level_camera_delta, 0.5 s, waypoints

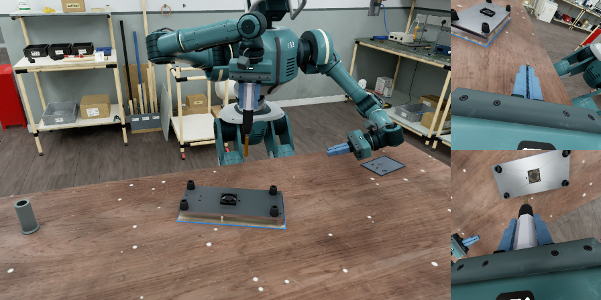R 68 320 886, -1 100 0, -100 -1 6, 29. L 369 540 1018, -94 34 4, 1 -11 99, 2. Base. Camera 656, 0 47 89, 100 -1 0

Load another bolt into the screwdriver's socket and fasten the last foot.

R604503546500500500471 L436484471489503533502
